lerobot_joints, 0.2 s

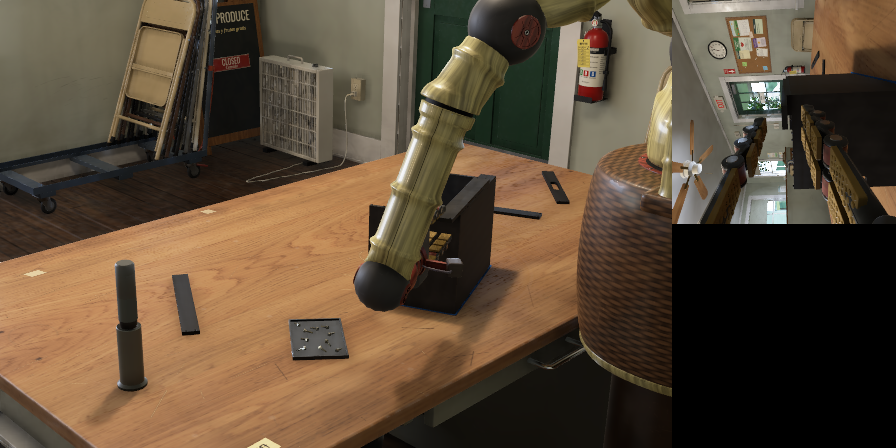R joints -67 49 54 56 -48 104 75, 361 268 204, 39 -92 0, 0 0 -100, 40. Torso joints 354. Base. Camera -638 1502 778, 67 -66 -34, -70 -71 1
{"j1.pos": -66.9, "j2.pos": 49.1, "j3.pos": 54.3, "j4.pos": 55.8, "j5.pos": -47.8, "j6.pos": 104.0, "j7.pos": 75.0, "grip.pos": 30, "t1.pos": 354.0, "forward.pos": 0.0, "left.pos": 0.0, "turn_left.pos": 0.0}

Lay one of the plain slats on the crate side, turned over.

{"j1.pos": -64.9, "j2.pos": 47.2, "j3.pos": 56.0, "j4.pos": 58.1, "j5.pos": -49.4, "j6.pos": 102.1, "j7.pos": 76.1, "grip.pos": 22, "t1.pos": 354.0, "forward.pos": 0.0, "left.pos": 0.0, "turn_left.pos": 0.0}
